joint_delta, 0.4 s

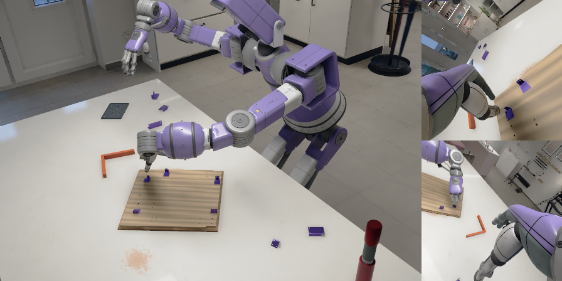R joints 118 78 -50 108 96 -87 7, 472 -328 316, 0 0 -100, 91 42 0, 96, tips 15 -12 123, 21 106 124, 4 106 125, -13 107 122. L joints 108 8 -70 41 112 -78 -102, 616 -41 74, 18 -25 -95, 54 83 -11, 6, tips 15 -31 125, 16 -61 125, 6 -43 74, -10 -40 66. Torso joints 333. Base. Camera 1056 1163 983, -42 -72 -55, -84 54 -6

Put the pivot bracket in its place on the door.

L503501503502501496504499t500499500i500500500m500500500r500500500 B500500500
